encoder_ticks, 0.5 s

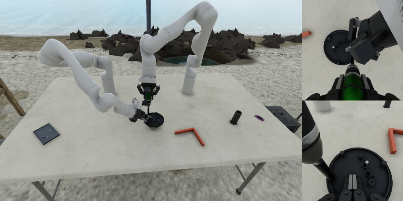R joints -20 62 -50 102 -8 39 108, 428 -41 80, -29 69 -66, 92 40 0, 0. L joints 22 36 -45 85 27 69 119, 383 -37 212, 1 0 -100, -18 -98 0, 30. Camera 1085 -98 741, -78 9 -62, 9 100 2
1818,2755,1484,3207,1957,2487,3272,0,2300,2462,1536,3016,2355,2838,3403,30

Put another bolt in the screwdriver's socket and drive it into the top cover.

1823,2761,1490,3208,1960,2482,3271,0,2301,2464,1538,3022,2358,2832,3400,0
